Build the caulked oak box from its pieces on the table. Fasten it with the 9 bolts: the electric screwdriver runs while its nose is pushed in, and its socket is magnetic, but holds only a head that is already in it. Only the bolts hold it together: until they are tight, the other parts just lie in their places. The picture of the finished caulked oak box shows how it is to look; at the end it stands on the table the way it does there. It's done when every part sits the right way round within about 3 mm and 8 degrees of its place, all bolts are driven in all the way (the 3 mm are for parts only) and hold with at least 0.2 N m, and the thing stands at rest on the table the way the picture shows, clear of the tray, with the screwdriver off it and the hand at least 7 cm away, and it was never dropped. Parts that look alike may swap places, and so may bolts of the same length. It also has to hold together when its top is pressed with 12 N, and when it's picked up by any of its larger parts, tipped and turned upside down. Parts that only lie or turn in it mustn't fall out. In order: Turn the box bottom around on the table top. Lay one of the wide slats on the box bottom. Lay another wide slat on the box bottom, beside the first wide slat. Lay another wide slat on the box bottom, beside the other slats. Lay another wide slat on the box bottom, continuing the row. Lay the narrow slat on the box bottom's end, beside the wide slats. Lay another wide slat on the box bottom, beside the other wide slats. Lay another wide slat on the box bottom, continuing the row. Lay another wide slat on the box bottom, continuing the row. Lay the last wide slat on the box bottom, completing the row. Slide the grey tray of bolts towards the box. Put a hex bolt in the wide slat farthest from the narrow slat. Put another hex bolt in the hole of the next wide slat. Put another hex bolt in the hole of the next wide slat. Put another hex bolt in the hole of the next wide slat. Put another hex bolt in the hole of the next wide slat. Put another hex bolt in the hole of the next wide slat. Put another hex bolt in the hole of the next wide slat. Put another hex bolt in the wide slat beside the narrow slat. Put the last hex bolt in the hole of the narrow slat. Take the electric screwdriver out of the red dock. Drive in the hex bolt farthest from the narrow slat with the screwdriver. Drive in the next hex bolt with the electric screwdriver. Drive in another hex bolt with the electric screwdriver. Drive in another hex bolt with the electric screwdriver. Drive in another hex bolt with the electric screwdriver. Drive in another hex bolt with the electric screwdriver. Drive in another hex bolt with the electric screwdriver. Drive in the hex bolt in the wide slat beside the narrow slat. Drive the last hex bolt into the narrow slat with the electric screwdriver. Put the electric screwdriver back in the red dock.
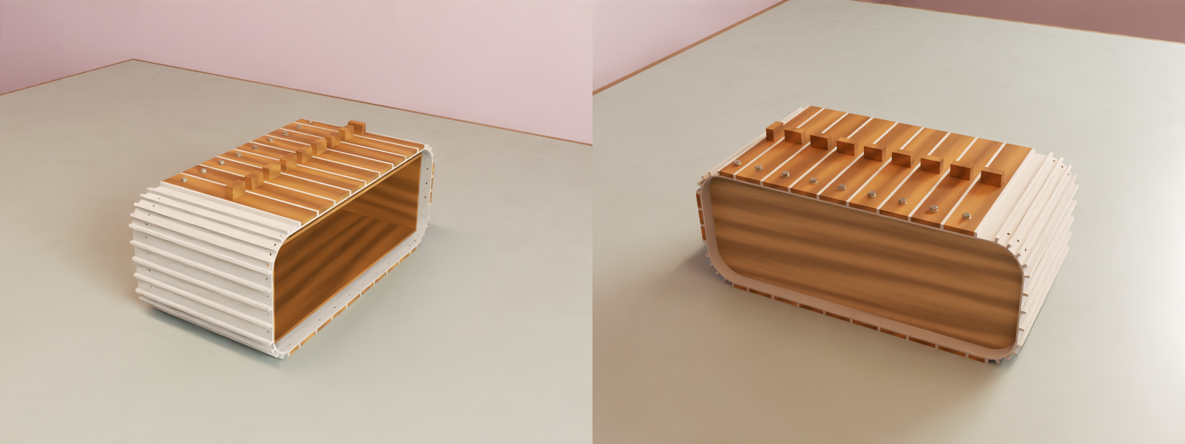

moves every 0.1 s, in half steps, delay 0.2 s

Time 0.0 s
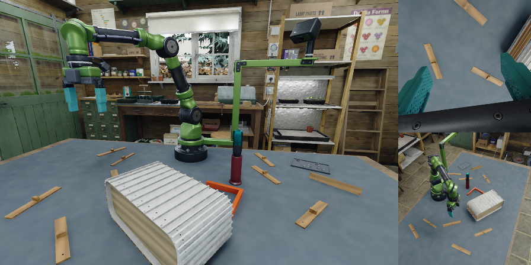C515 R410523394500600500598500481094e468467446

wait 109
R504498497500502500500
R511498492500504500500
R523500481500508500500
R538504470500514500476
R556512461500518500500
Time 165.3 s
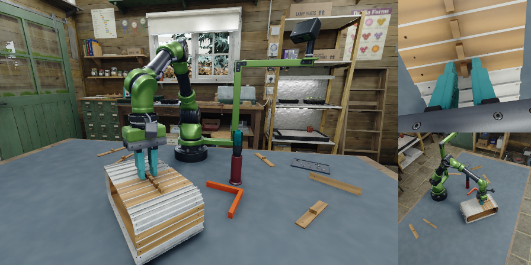C515 R465558355499600500419499442022e480473427

R471462548500488500500
R456468568500486500500
R446480578503484499518
R445492582503486499500
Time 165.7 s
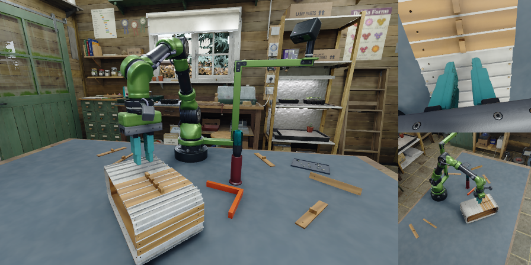C515 R460550363499600499424499436022e480467437

R445502582500488500500
R446508580500488500500
R450512580502488501500
R450516585502488501500
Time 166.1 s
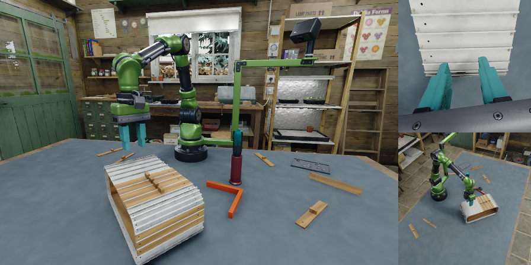C515 R448549382499600499431499428040e480463448

R449518586501490498500
R446522584501490498500
R445526582502490501500
R448528579502490501500
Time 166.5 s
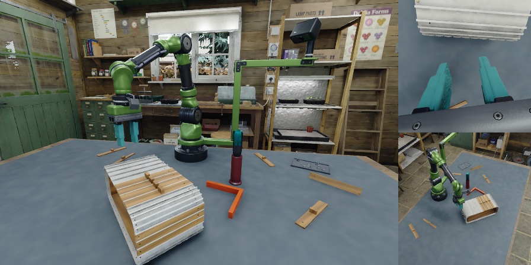C515 R436552400500600499437499422040e481462456

R452530581500490500500
R458536582500490500500
R461540581502488501500
R461540581502488501500
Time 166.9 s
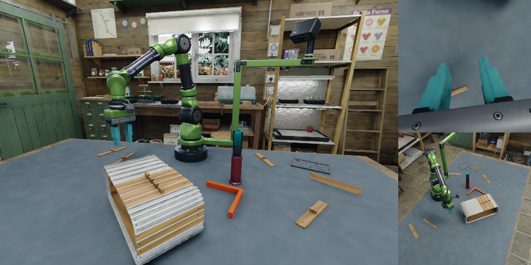C515 R425559418500600499444499417040e479462458

R463542582500488500500
R463544582500488500500
R462546579502486501500
R463546573502484501500
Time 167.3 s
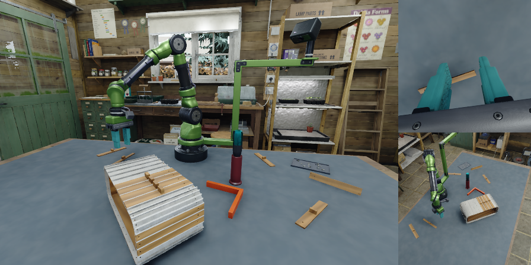C515 R416569437500600499452499412040e473463457

R467546564500484500500
R476542551500484500500
R485532537502486501500
R491520522502492501500e481510493
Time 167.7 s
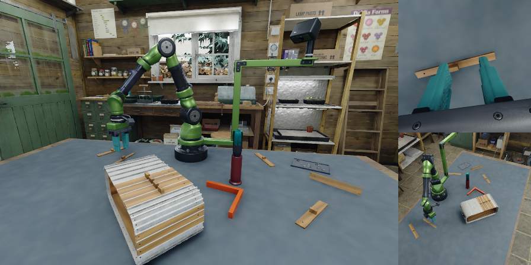C515 R409579452500600500462500407040e462467456

R496512512500496500500
hold
R499502502
hold
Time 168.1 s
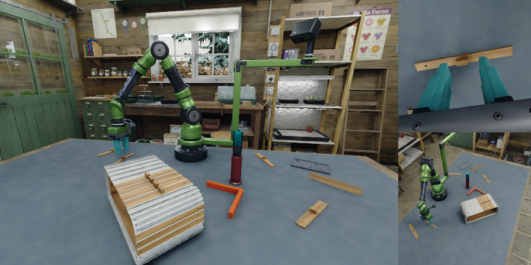C515 R407583457500600500468500405040e459468455

hold
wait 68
R500502500
R501508503
R503516504
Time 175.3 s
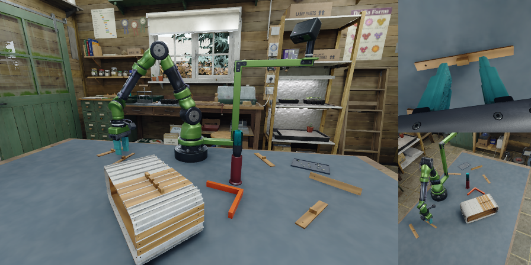C515 R407583457500600500468500405040e459468455

R503522504e487508486
R501524503
R500526500
R500520500
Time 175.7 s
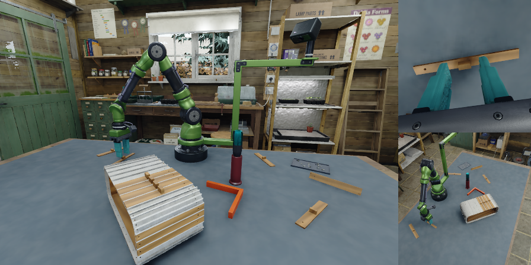C515 R407588457500600500468500405040e456470453

R500512500
R500506500
hold
hold
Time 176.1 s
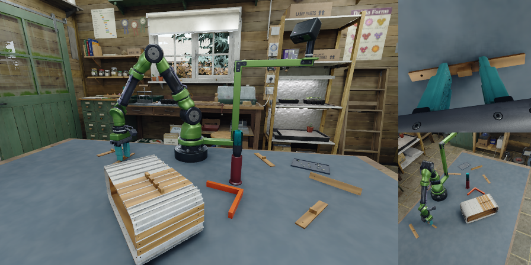C515 R407591457500600500468500405040e453471453

R500500500500500500460
hold
hold
hold
hold
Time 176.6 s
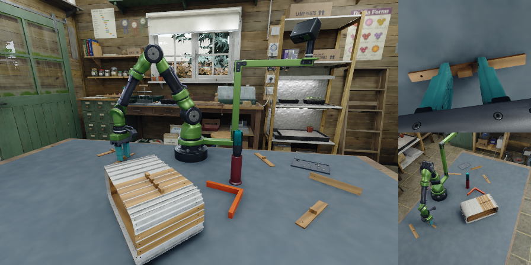C515 R407591457500600500468500405022e453471453

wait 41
R500498500
R500492500
R499484497
R500472496
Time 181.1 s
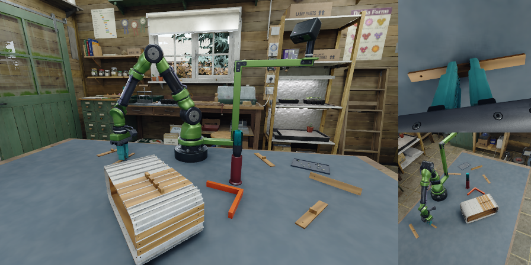C515 R407591457500600500468500405017e454471453

R504458493500502500500
R507446481499506497500
R512436468500510496500
R520432452498514495500
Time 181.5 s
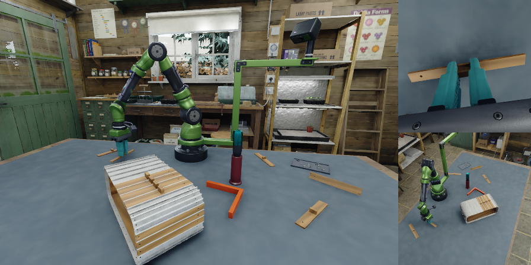C515 R408583456500600500467500406017e461467454

R525434439496516494500
R527438430496514494500
R529442425496514494500
R533448422496514494500
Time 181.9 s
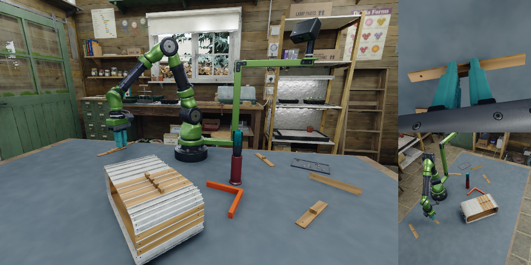C515 R412568444504600498457500410017e472463456

R538456421498512495500
R543462421498510495500
R545468420496510495500
R547470421496510495500
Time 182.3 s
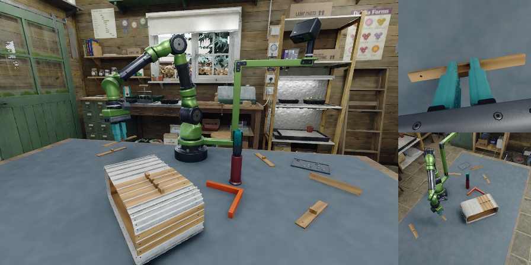C515 R420557427508600496448500414017e478462458

R547472421497510496500
R548474419497510496500
R551478418496510495500
R552484416496508495500
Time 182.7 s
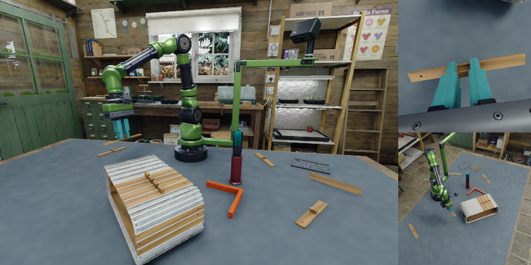C515 R431551409510599493442500419017e481462457

R553486415497508496500
R556490416497510496500
R557492419495510497500
R556494421495508497500
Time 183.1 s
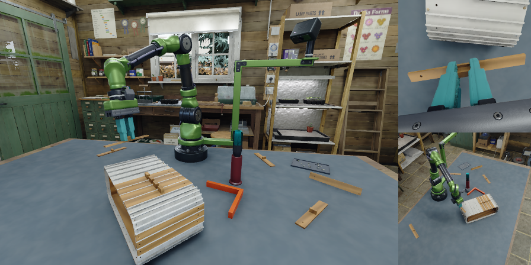C515 R443547390512599491436501423017e481463452

R556496421497508496500
R556500421497508496500
R559504420496508495500
R558508422495510497500
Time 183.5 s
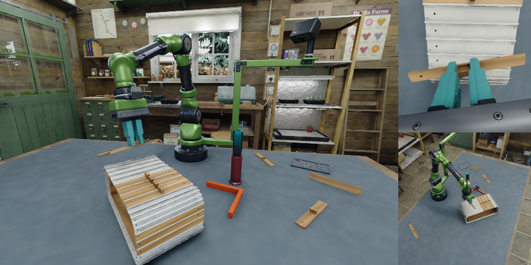C515 R455546372514598488431501428017e481465444

R556510421495510497500
R554514420495508497500
R553520419496510495500
R550528424494512495500
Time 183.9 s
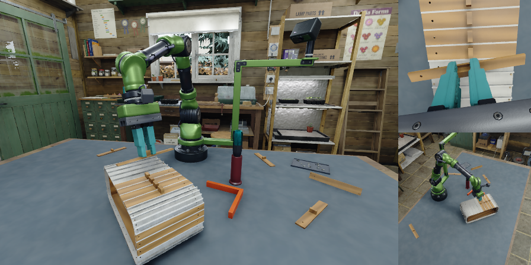C515 R468548355515597484426500433017e483469433

R544532432493510496500
R533532445495508497500
R520528461495508497500
R512520477496506498500
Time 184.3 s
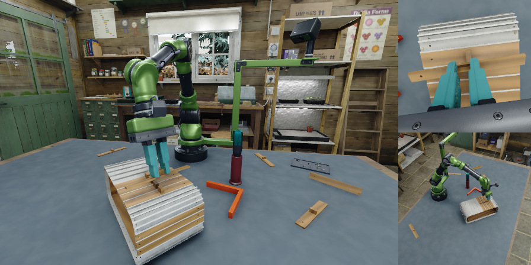C515 R479554339517596479421500439017e484475422

R505512489
R500506496
hold
R500500500
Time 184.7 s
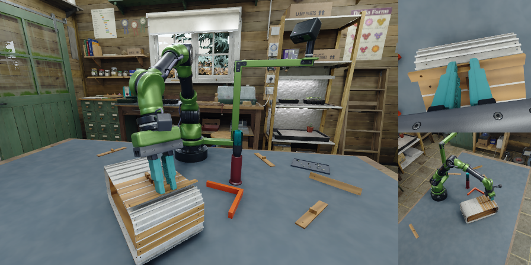C515 R481558334517596477419500442017e485477420

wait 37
R500502500
R500504500
R500508500504500502500
R498510499
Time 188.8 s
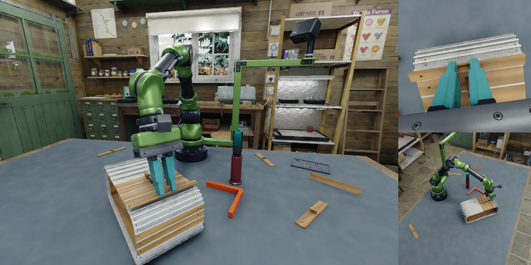C515 R481558334517596477419500441017e485477419

R498508499503500504500
R497502501
R498500504504500502500
R496502503507500504500
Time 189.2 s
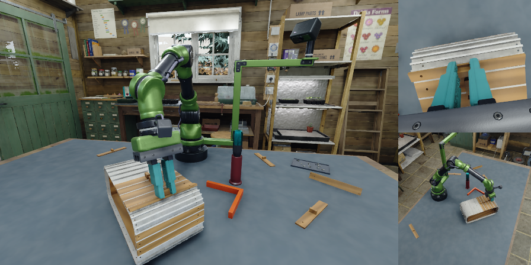C515 R481560334515597479419500441017e485478418

R498504499513500509500
R498504499520500514500
R500504500521500515500
R501506498521500515500
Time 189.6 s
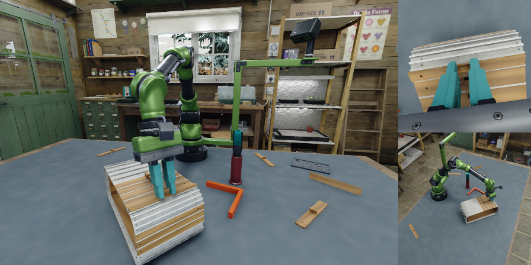C515 R481560334510599487419501442017e488482414

R502506496518500514500
R502504496512500508500
R501504498504500505500
hold
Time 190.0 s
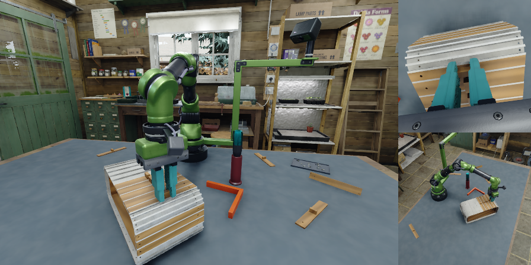C515 R481561334499600502419500442017e491488408

R503504499500500500500
hold
hold
hold
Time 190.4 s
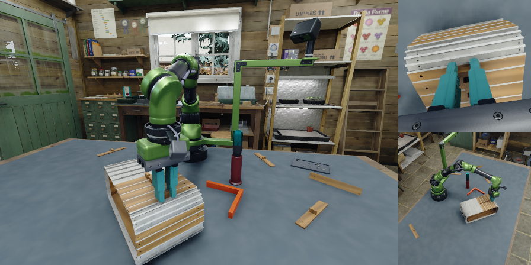C515 R481561334498600503419500442017e492488408

R503504499498500499515
hold
hold
hold
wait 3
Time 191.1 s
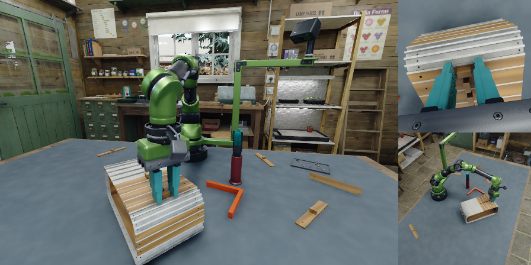C515 R481561334498600503419500442031e492488408

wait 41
R503502499
R503498499
R503490499
R504478500
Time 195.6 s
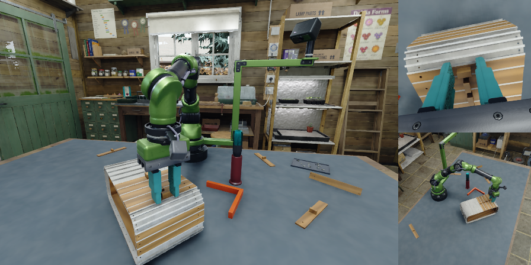C515 R481561334498600503419500442032e492488408

R513468500
R532462503
R550464508
R571472511
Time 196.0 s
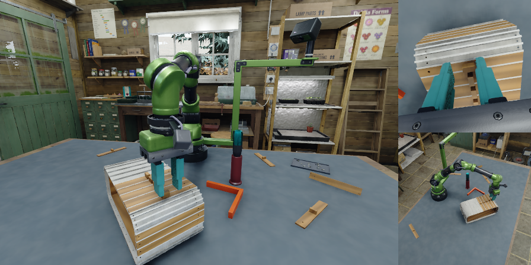C515 R485554334498600503419500442032e493487409

R587482515501498498503
R595496517
R596504520498500499500
R593512521
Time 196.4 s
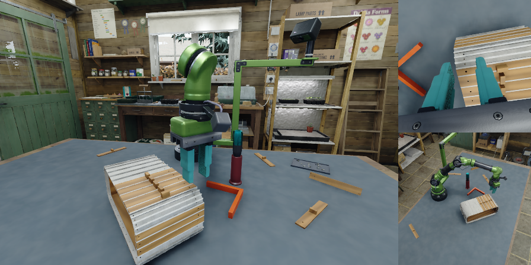C515 R503550337498600503419500441032e500484413

R592516518498500499495
R591520515
R589524514
R587528518501500498505
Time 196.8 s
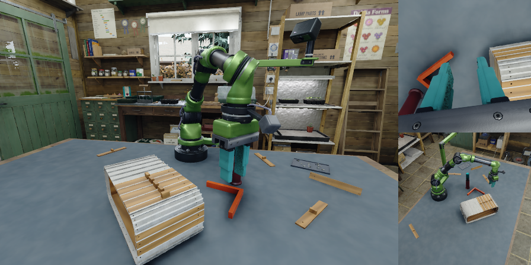C515 R524554341499600501419500441035e509483415

R587532522500498500514
R588534525
R587534527498500499500
R587532527499500497494
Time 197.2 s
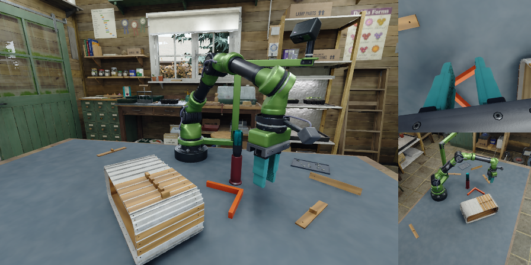C515 R543561346498600502420500441036e518487416

R585536528
R582542524
R579548522498500499500
R575550520
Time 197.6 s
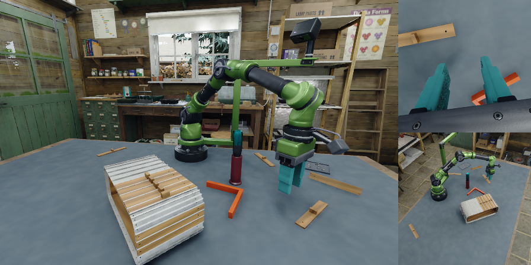C515 R562569352499600501420500441032e527492417

R570546518
R557540516
R540532514498498499500
R525522508
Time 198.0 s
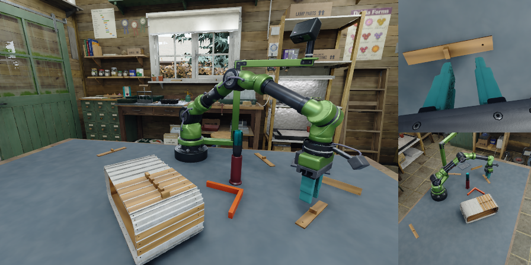C515 R577579356499600501420500441030e535500417

R514514503
hold
R503500499
hold
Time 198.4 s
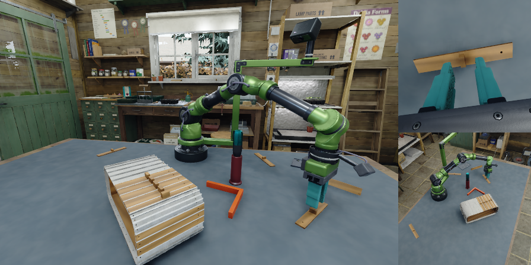C515 R581583357499600500420500440030e537502417

R500500500
hold
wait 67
R500504500
R502508501
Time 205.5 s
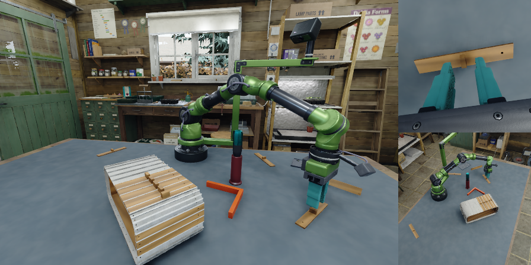C515 R581583357500600500420500440030e537503417

R501516503
R501524503
R501528503
R501526503
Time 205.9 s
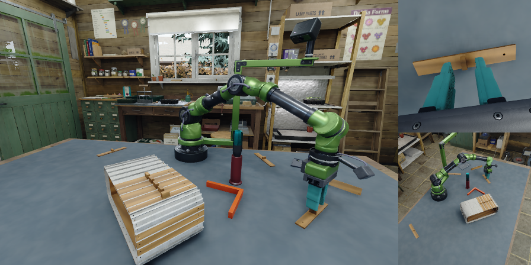C515 R581586357500600500420500440030e538504416

R499520502
R500512500
hold
R500500500
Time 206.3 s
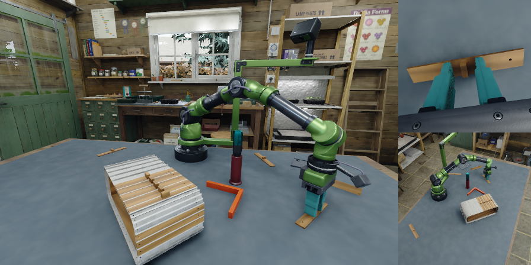C515 R581591358500600500420500440030e538505416

R500500500500500500470
R500500500
hold
hold
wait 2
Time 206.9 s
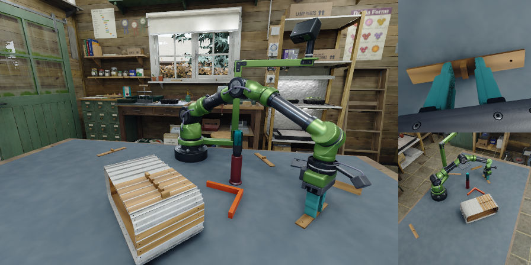C515 R581591358500600500420500440015e538505416

hold
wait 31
R500494500
R500488500
R497478501500496500500
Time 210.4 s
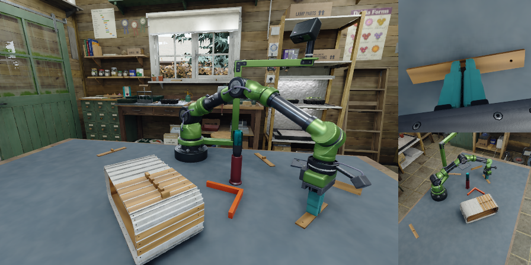C515 R581590358500600500420500440007e538505416

R493468501500488500500
R479460501502476501500e476470499
R463454501504464502500
R445448501504454502500
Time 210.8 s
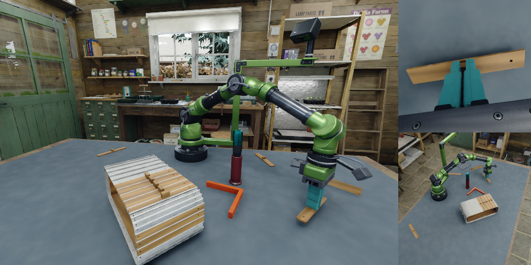C515 R579584358499600500426500432007e535501416

R430448505503444504500
R420450506503442504500
R417452509503442504500
R408456509503444504500
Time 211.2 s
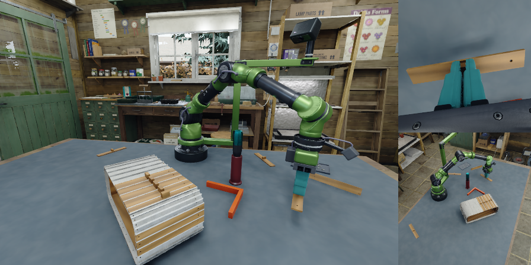C515 R565572359497600501459500409007e525489419

R402460508500446504500
R400462507500448504500
R402462508503448504500
R402464506503448504500
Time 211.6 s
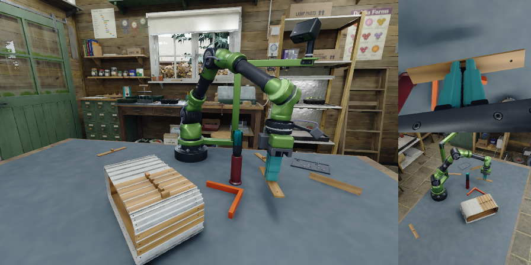C515 R543563361495600499500499400007e512477425

R402466504500448504500
R402470502498448504500
R402472502499446502500
R401474501500444504500
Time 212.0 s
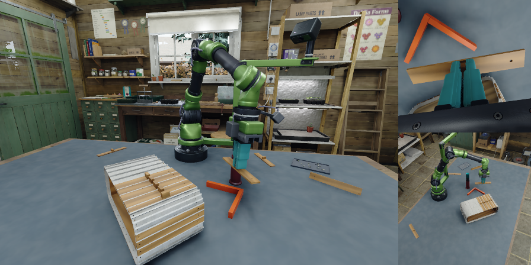C515 R522555362493600497539500408007e501470432

R399478500500444504500
R401482501498442504500
R405482501497440501500
R410486501499438502500
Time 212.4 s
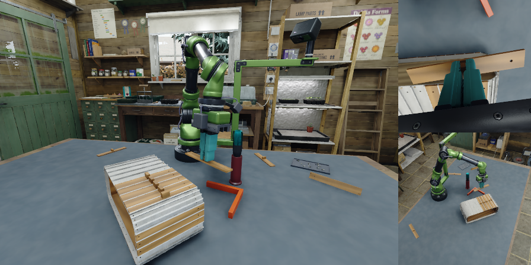C515 R499550362493599492575500433007e493466438

R412492500498438504500
R418498498496438503500
R424500495497436501500
R433506495497436501500
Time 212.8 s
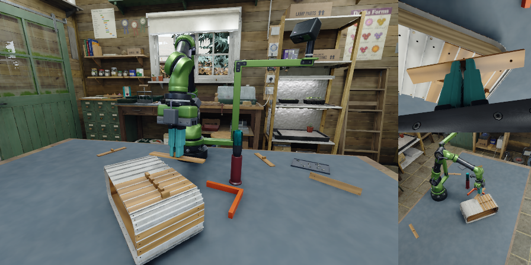C515 R480548362497599488597500475007e487465442

R443514498497438501500
R454522499497438501500
R462524499496438500500
R471524499496446500500
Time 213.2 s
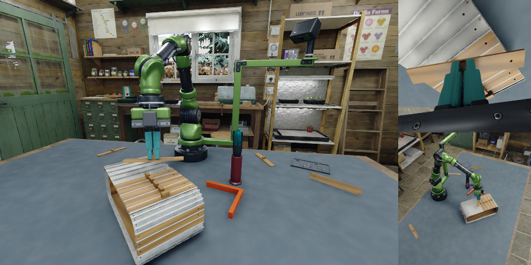C515 R467551361503599486597500523007e481466440

R479524501498454499500
R488518501500468500500
R496512500500480500500
R500506500500490500500
